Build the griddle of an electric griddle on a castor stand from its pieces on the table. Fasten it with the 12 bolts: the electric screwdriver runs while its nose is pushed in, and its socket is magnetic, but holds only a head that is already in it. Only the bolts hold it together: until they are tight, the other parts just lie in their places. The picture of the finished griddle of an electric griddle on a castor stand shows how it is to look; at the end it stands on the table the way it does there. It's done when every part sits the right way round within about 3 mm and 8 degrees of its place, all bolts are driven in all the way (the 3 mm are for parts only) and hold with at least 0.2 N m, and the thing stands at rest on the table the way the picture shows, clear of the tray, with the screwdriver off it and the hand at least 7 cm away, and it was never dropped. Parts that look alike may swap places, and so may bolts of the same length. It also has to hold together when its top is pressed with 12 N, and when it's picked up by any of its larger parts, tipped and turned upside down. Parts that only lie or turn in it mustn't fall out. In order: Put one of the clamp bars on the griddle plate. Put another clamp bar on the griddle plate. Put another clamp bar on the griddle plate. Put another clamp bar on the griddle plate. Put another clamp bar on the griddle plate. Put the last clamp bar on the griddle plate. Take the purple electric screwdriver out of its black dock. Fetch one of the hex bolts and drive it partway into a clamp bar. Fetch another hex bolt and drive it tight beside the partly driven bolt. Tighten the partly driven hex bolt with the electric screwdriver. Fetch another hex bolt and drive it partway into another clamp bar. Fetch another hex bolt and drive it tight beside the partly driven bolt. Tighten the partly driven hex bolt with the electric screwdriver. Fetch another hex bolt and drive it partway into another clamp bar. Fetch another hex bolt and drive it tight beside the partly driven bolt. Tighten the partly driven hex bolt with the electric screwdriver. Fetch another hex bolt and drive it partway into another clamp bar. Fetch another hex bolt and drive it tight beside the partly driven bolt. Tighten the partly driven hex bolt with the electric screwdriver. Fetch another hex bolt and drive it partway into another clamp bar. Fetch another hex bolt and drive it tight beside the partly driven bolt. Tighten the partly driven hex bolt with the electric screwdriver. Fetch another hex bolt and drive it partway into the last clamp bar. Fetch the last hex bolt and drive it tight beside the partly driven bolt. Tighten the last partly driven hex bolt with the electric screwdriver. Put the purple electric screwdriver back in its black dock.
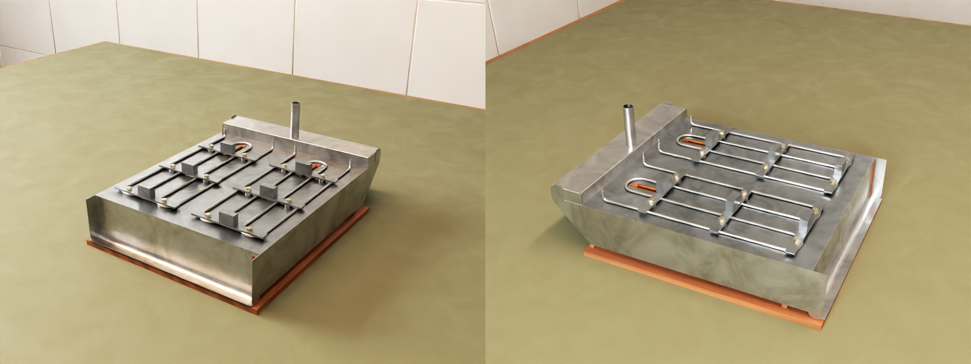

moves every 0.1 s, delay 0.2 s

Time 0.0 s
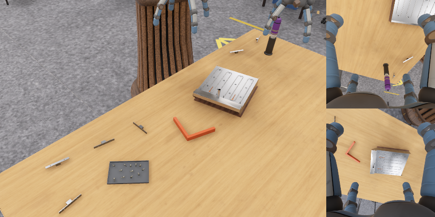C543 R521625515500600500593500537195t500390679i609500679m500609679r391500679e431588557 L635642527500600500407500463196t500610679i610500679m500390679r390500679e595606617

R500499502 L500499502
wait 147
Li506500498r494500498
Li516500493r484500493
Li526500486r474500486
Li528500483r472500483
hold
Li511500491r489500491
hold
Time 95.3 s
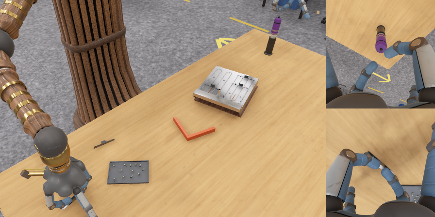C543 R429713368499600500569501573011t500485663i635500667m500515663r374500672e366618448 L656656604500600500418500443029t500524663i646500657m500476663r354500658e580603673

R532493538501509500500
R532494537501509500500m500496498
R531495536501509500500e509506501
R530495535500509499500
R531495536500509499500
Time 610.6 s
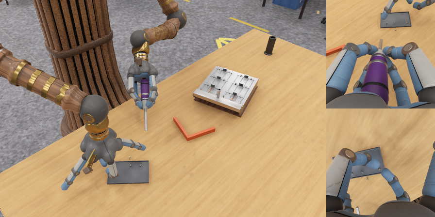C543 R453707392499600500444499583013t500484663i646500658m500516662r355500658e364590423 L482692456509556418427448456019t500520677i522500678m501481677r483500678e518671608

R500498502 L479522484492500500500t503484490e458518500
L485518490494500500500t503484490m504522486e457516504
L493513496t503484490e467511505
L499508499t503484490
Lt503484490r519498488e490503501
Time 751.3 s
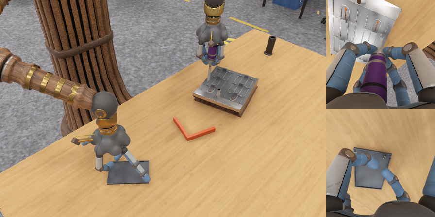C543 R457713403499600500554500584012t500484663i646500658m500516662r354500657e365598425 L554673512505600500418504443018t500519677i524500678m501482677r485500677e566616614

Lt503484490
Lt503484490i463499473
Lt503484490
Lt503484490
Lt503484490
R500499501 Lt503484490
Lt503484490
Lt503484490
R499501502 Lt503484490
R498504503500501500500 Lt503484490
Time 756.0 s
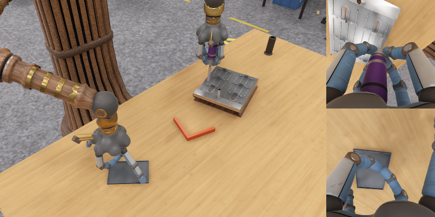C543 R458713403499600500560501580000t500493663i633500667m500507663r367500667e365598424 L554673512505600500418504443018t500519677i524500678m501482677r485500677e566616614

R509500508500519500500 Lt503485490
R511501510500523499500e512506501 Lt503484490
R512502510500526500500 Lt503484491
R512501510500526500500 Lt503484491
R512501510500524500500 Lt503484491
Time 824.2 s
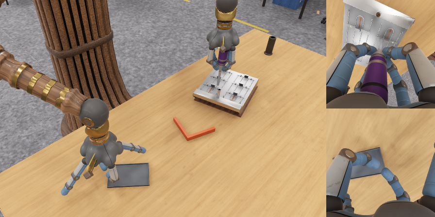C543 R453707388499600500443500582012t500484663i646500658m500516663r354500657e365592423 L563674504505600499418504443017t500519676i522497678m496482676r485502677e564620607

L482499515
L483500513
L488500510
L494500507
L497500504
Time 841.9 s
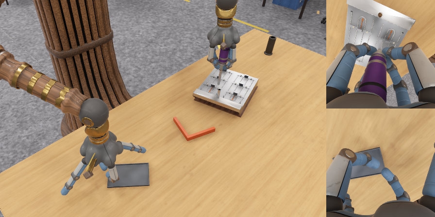C543 R453707388499600500443500582012t500484663i646500658m500516663r354500657e365592423 L564674504505600495418501443016t500518676i522497678m496483676r485502677e567611612

Lt501484490
Lt501484490r520498488
Lt501484490
Lt501484490m507523485
Lt501484490
Lt501484490
Lt501484490
Lt501484490
Lt501484490i467502477
Lt501484490
Lt501484490
Lt501484490
Lt501484490
Lt501484490
Lt501484490
Lt501484490
Lt501484490
Lt501484490
Lt501484490
Lt501484490
Lt501484490
Lt501484490
Lt501484490
Lt501484490
Lt501484490
Lt501484490
Lt501484490
Lt501484490
Lt501484490
Lt501484490
Lt501484490
Lt501484490
L500499501t501484490
L500501502t501484490
L500503502t501484490
L500503502t501484490r519499488
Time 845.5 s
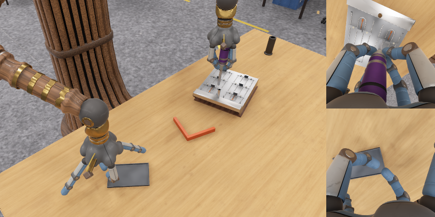C543 R453707388499600500443500582012t500484663i646500658m500516663r354500657e365592423 L564674504505600494418501443016t500518676i522497678m496483676r485502677e567611612

L499503502t501484490
L499502502t501484490
L499501501t501484490
L500500501t501484490
Lt501484490
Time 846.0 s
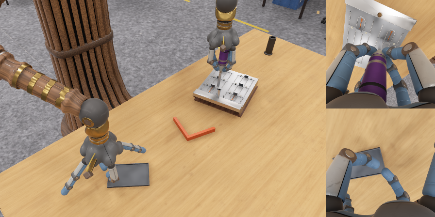C543 R453707388499600500443500582012t500484663i646500658m500516663r354500657e365592423 L564676504505600494418501443016t500518676i522497678m496483676r485502677e567613612

L500500502t501484491
L499500502t501484491i466503477
Lt501484491
L499500501t501484490
L500501500t501484490
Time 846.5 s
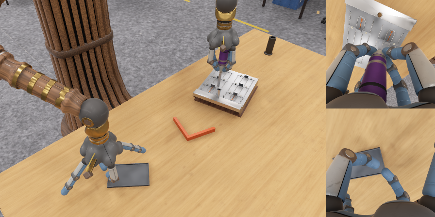C543 R453707388499600500443500582012t500484663i646500658m500516663r354500657e365592423 L564676504505600494418501443016t500518676i522497678m496483676r485502677e567613612

Lt501484490r519498489
Lt501484490
L500500501t501484490
L500500502t501484490
L499501502t501484490
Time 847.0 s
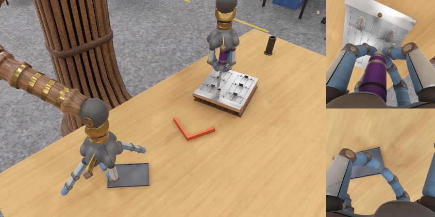C543 R453707388499600500443500582012t500484663i646500658m500516663r354500657e365592423 L564677504505600495418501443016t500518676i522497678m496483676r485502677e567613612

Lt501484490
L499501501t501484490
Lt501484490
L500502500t501484490
Lt501484490
Lt501484490
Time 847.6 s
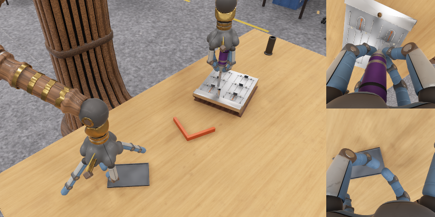C543 R453707388499600500443500582012t500484663i646500658m500516663r354500657e365592423 L564677504506600494418501443016t500518676i522497678m496483676r485502677e567613612

Lt501484490
Lt501484490
Lt501484490
L500500501t501484490
L500498501t501484490
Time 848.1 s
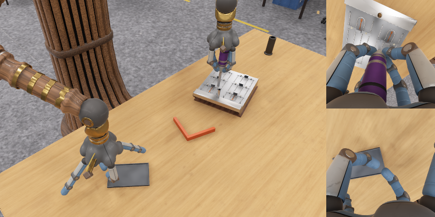C543 R453707388499600500443500582012t500484663i646500658m500516663r354500657e365592423 L564677504505600494418501443016t500518676i522497678m496483676r485502677e567613612

L500496502t501484490
L501497502t501484490
Lt501484490
L499498503t501484490
L498498503t501484490
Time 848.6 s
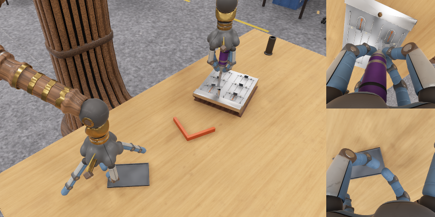C543 R454707388499600500443500582012t500484663i646500658m500516663r354500657e365592423 L565677504505600495418501443016t500518676i522497678m496483676r485502677e567613612

L497498502t501484490
L498497500t501484490
L499498499t501484490
L500498499t501484490
L501498500t501484490
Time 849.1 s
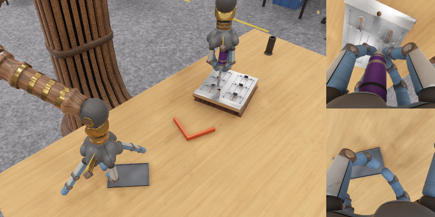C543 R453707388499600500443500582012t500484663i646500658m500516663r354500657e365592423 L564677504505600494418501443016t500518676i522497678m496483676r485502677e567614613

Lt501484490
L501498502t501484490r518498489
L500498503t501484490
Lt501484490
L498498502t501484490
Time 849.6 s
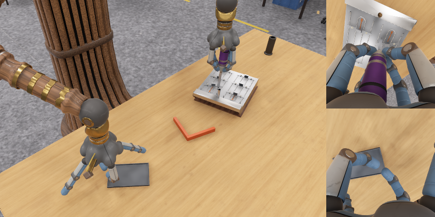C543 R453707388499600500443500582012t500484663i646500658m500516663r354500657e365592423 L565676504505600494418501443016t500518676i522497678m496483676r485502677e567613612

L498498501t501484490e501497496
L499499500t501484490
L499500500t501484490i466503476
L499500501t501484490
L500500501t501484490
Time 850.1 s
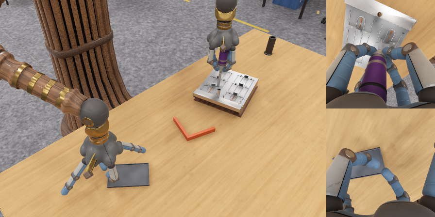C543 R453707388499600500443500582012t500484663i646500658m500516663r354500657e365592423 L564676504505600494418501443016t500518676i522497678m496483676r485502677e567613612

Lt501484490
Lt501484490m508523485
Lt501484490
Lt501484490
Lt501484490
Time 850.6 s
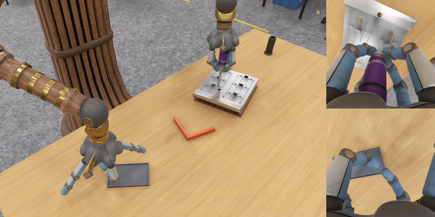C543 R453707388499600500443500582012t500484663i646500658m500516663r354500657e365592423 L564677504505600494418501443016t500518676i522497678m496483676r485502677e567613612

Lt501484490
Lt501484490
Lt501484490
L500499501t501484490
L500499500t501484490
L499499498t501484490
L499498498t501484490
L499498498t501484490
Lt501484490
Lt501484490
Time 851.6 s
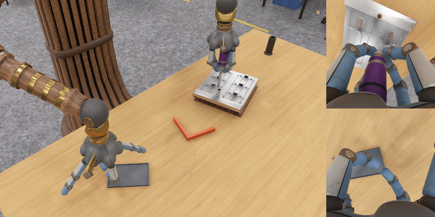C543 R453707388499600500443500582012t500484663i646500658m500516663r354500657e365592423 L564677503505600495418501443016t500518676i522497678m496483676r485502677e567613611

L499498501t501484490
Lt501484490
L499498501t501484490r518498490
L499496501t501484490
L499494501t501484490
L499493501t501484490
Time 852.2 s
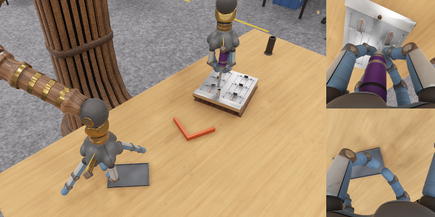C543 R453707388499600500443500582012t500484663i646500658m500516663r354500657e365592423 L564677503505600494418501443016t500518676i522497678m496483676r485502677e567613611

L500493501t501484490
L500493502t501484490
L500494504t501484490
L500495504500500499500t501484490
Lt501484490
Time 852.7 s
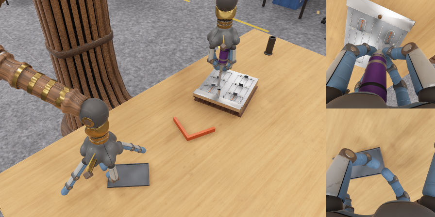C543 R453707388499600500443500582012t500484663i646500658m500516663r354500657e365592423 L564674503505600494418501443016t500518676i522497678m496483676r485502677e567612611

Lt501484490
Lt501484490
Lt501484490
Lt501484490
Lt501484490
Lt501484490
Lt501484490
Lt501484490
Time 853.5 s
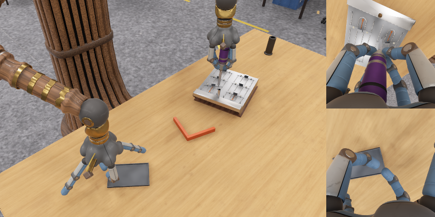C543 R453707388499600500443500582012t500484663i646500658m500516663r354500657e365592423 L564674503506600495418502443016t500518676i522497678m496483676r485502677e567612611

Lt501484490
Lt501484490
Lt501484490
Lt501484490
Lt501484490
Lt501484490
Lt501484490
Lt501484490
Lt501484490
Lt501484490i466504476
Lt501484490
Lt501484490
Lt501484490
Lt501484490
Lt501484490
Lt501484490
Lt501484490
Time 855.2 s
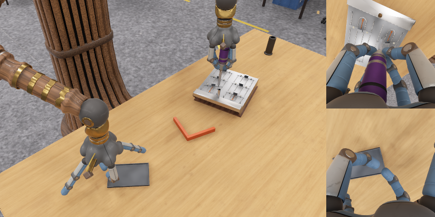C543 R453707388499600500443500582012t500484663i646500658m500516663r354500657e365592423 L564674503506600495418502443016t500518676i522497678m496483676r485502677e567612611

Lt501484490
Lt501484490
Lt501484490
Lt501484490
Lt501484490
Lt501484490r517498490
Lt501484490
Lt501484490
Lt501484490m509523485
Lt501484490
Lt501484490
Lt501484490
Lt501484490
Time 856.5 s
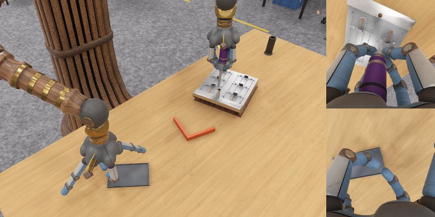C543 R453707388499600500443500582012t500484663i646500658m500516663r354500657e365592423 L564674503506600495418502443016t500518676i522497678m496483676r485502677e567612611

Lt501484490
Lt501484490
Lt501484490
Lt501484490
Lt501484490
Lt501484490
Lt501484490
Lt501484490i466503476
Lt501484490
Lt501484490
Lt501484490
Lt501484490
Lt501484490
Lt501484490
Lt501484490r517499490
Lt501484490
Lt501484490
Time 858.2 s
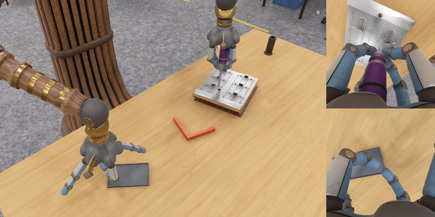C543 R453707388499600500443500582012t500484663i646500658m500516663r354500657e365592423 L564674503506600495418502443016t500518676i522497678m496483676r485502677e567612611

Lt501484490
Lt501484490
Lt501484490
Lt501484490
Lt501484490
Lt501484490
Lt501484490
L499498502t501484490
L500498502t501484490
L501498503t501484490
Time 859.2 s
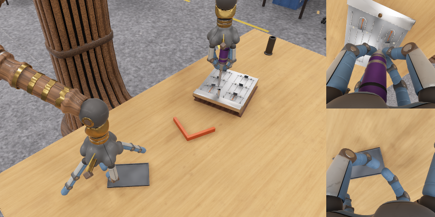C543 R453707388499600500443500582012t500484663i646500658m500516663r354500657e365592423 L564674504506600495418502443016t500518676i522497678m496483676r485502677e567612611

L501498506t501484490
L501498508t501484490e501497503
L502498509t501484490
L502498509t501484490
L501499507t501484490
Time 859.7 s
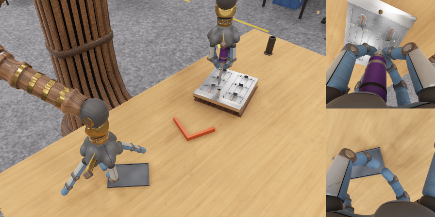C543 R453707388499600500443500582012t500484663i646500658m500516663r354500657e365592423 L565674506506600495418502443016t500518676i522497678m496483676r485502677e567612613

L501499506501500500500t501484490
L501499505t501484490
L500500503t501484490
Lt501484490
Lt501484490
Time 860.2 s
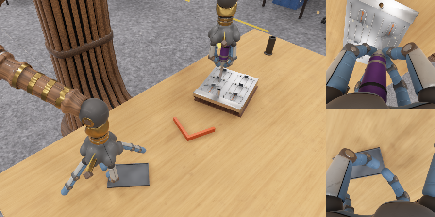C543 R453707388499600500443500582012t500484663i646500658m500516663r354500657e365592423 L566674509506600495418502443016t500518676i522497678m496483676r485502677e567611616

L499499501t501484490
Lt501484490
Lt501484490
Lt501484490
Lt501484490
Lt501484490
Lt501484490
Lt501484490
Lt501484490
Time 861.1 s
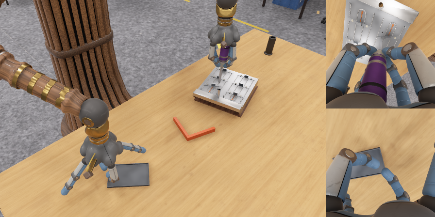C543 R453707388499600500443500582012t500484663i646500658m500516663r354500657e365592423 L566675509506600495418502443016t500518676i522497678m496483676r485502677e567612616

Lt501484490
Lt501484490
Lt501484490
Lt501484490
Lt501484490
Lt501484490
Lt501484490
Lt501484490
Lt501484490
Lt501484490
Lt501484490
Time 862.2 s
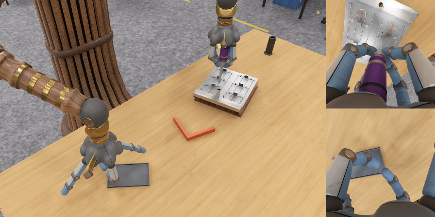C543 R453707388499600500443500582012t500484663i646500658m500516663r354500657e365592423 L566675509506600495418502443016t500518676i522497678m496483676r485502677e567612616

Lt501484490
Lt501484490
Lt501484490
Lt501484490
Lt501484490
Lt501484490
Lt501484490
Lt501484490
Lt501484490
Lt501484490
Lt501484490
Lt501484490
Lt501484490
Lt501484490
Lt501484490
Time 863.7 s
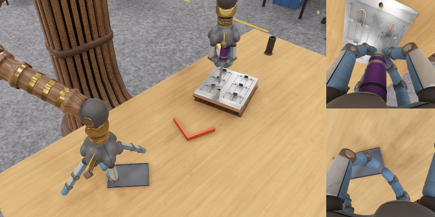C543 R453707388499600500443500582012t500484663i646500658m500516663r354500657e365592423 L566675509506600495418502443016t500518676i522497678m496483676r485502677e567612616

Lt502484490
L499500499t502484490
L499501498t502484490
L499501498t502484490
Lt502484490
L499499500t502484490
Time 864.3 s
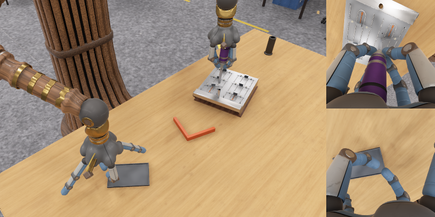C543 R453707388499600500443500582012t500484663i646500658m500516663r354500657e365592423 L566675508506600496418502443016t500518676i522497678m496483676r485502677e567612615

L499500501t502484490
L499500501t502484490
Lt502484490
Lt502484490
Lt502484490
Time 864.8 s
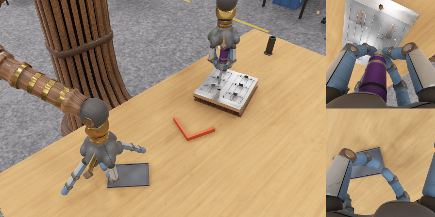C543 R453707388499600500443500582012t500484663i646500658m500516663r354500657e365592423 L566676508506600496418502443016t500518676i522497678m496483676r485502677e567613615

Lt502484490
Lt502484490
L500499501t502484490
Lt502484490
L499498501t502484490
Lt502484490
Lt502484490
Lt502484490
Lt502484490
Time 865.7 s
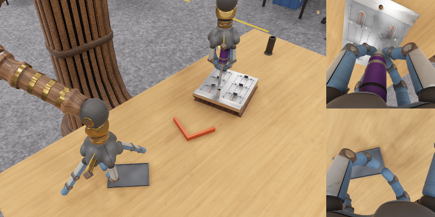C543 R453707388499600500443500582012t500484663i646500658m500516663r354500657e365592423 L566676507506600495418502443016t500518676i522497678m496483676r485502677e567613615

Lt502484490
Lt502484490
Lt502484490
Lt502484490
Lt502484490
Lt502484490
Lt502484490
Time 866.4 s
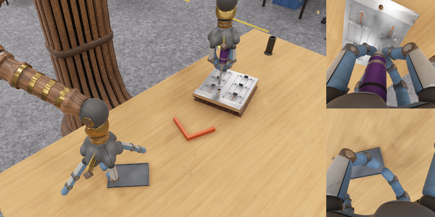C543 R453707388499600500443500582012t500484663i646500658m500516663r354500657e365592423 L566676507506600495418502443016t500518676i522497678m496483676r485502677e567613615

Lt502484490
Lt502484490
Lt502484490
Lt502484490
Lt502484490
Lt502484490
Lt502484490
Lt502484490
Lt502484490
Lt502484490
Lt502484490
Lt502484490
Lt502484490
Lt502484490
Lt502484490
Lt502484490
L499499501t502484490
Lt502484490
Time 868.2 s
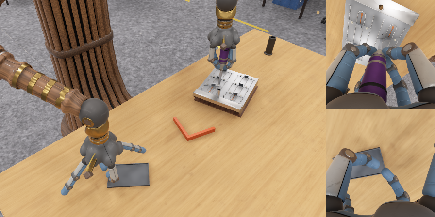C543 R453707388499600500443500582012t500484663i646500658m500516663r354500657e365592423 L566676507506600495418502443016t500518676i522497678m496483676r485502677e567613615

L499499501t502484490
Lt502484490
L499499502t502484490
Lt502484490
L499499501t502484490
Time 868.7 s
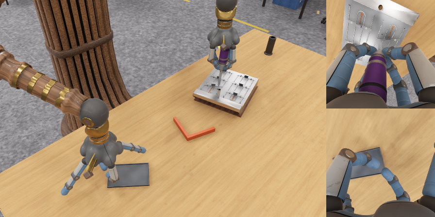C543 R453707388499600500443500582012t500484663i646500658m500516663r354500657e365592423 L566677507506600495418502443016t500518676i522497678m496483676r485502677e567613615

Lt502484490
Lt502484490
L500498501t502484490
Lt502484490
L501498502t502484490
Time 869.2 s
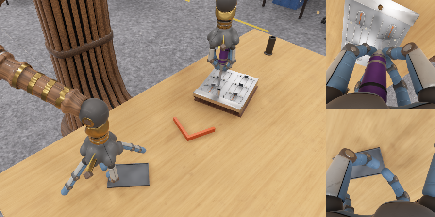C543 R453707388499600500443500582012t500484663i646500658m500516663r354500657e365592423 L565677508506600495418502443016t500518676i522497678m496483676r485502677e567613615

L500498502t502484490
L499498502t502484490
Lt502484490
L499499501t502484490r516498491
Lt502484490
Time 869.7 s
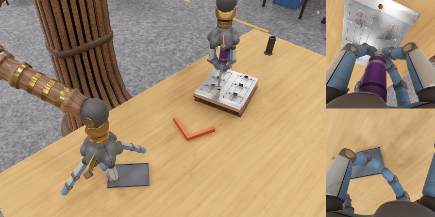C543 R453707388499600500443500582012t500484663i646500658m500516663r354500657e365592423 L566677508506600495418502443016t500518676i522497678m496483676r485502677e567613615

Lt502484490
Lt502484490
Lt502484490
Lt502484490
Lt502484490
Lt502484490
Lt502484490
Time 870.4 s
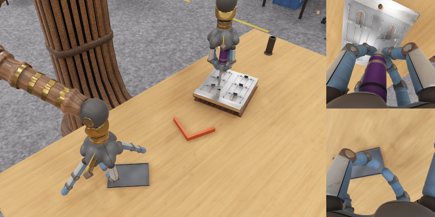C543 R453707388499600500443500582012t500484663i646500658m500516663r354500657e365592423 L566677508506600495418502443016t500518676i522497678m496483676r485502677e567614615

Lt502484490
Lt502484490
Lt502484490
Lt502484490
Lt502484490
Lt502484490
Lt502484490
Lt502484490
Lt502484490
Lt502484490
Lt502484490
Lt502484490m509522486
Lt502484490
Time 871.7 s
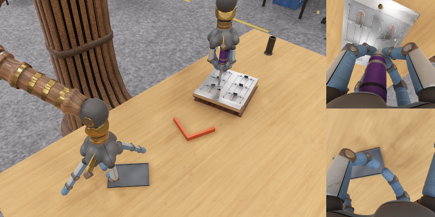C543 R453707388499600500443500582012t500484663i646500658m500516663r354500657e365592423 L566677508506600495418502443016t500518676i522497678m496483676r485502677e567614615

Lt502484490
Lt502484490
Lt502484490
Lt502484490
Lt502484490
Lt502484490
Lt502484490
Lt502484490
Lt502484490
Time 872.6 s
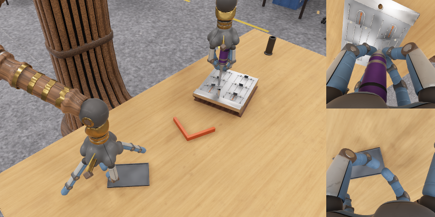C543 R453707388499600500443500582012t500484663i646500658m500516663r354500657e365592423 L566677508506600495418502443016t500518676i522497678m496483676r485502677e567614615

Lt502484490
Lt502484490r516499491
Lt502484490
Lt502484490i466502476
Lt502484490
Lt502484490
Lt502484490
Lt502484490i466503476
L499498500t502484490
